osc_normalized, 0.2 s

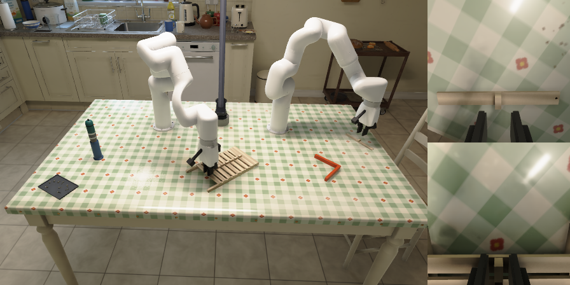R 489 -47 45, 0 -1 -100, -76 -65 1, 20. L 170 750 77, 0 0 -100, -86 -52 0, 23. Camera 1507 12 891, -82 -3 -57, -4 100 1

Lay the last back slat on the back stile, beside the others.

[0.000, 0.000, 0.018, 0.000, 0.000, 0.000, 0.55, 0.000, 0.000, 0.000, 0.000, 0.000, 0.000, 0.47]
